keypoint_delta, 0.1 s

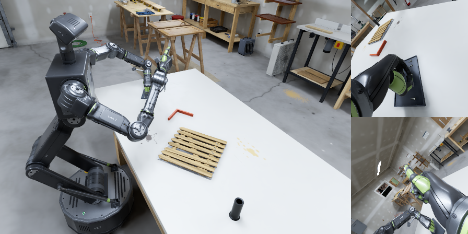R -72 504 1293, -48 -11 87, 87 -15 47, 0, tips 68 94 79, 22 36 67, 6 31 58, -11 29 55, -27 36 68. L -194 932 1580, -3 100 -5, -21 4 98, 0, tips 18 -39 106, 19 -52 107, 7 -44 69, -10 -41 61, -22 -40 56. Base. Camera 942, 2 59 81, 100 -4 0

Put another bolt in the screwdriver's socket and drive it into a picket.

R502501495498504498506502502t497502500i500501496m500504498r500503497l500501497 L497498500505500500506499500t500499499i500502499m500500500r499500499l501500500 B500500500
